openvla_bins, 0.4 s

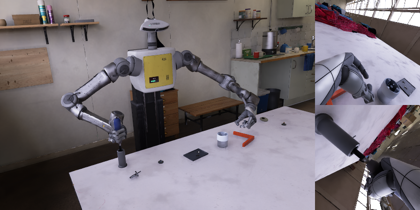R -232 172 1175, -46 30 -84, 89 18 -43, 0, tips 23 65 115, 22 42 71, 6 41 72, -10 35 68. L 476 123 1422, -73 68 -8, -34 -26 91, 7, tips 17 -34 122, 18 -67 124, 7 -47 80, -11 -44 72. Base. Camera 1427, -7 -95 -29

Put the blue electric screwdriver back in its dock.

129 145 133 128 128 128 0 128 128 128 128 128 128 128 128 128 128 128 128 128 128 128 128 128 128 16 128 128 128 128 128 128 128 128 128 128 128 128 128 128 128
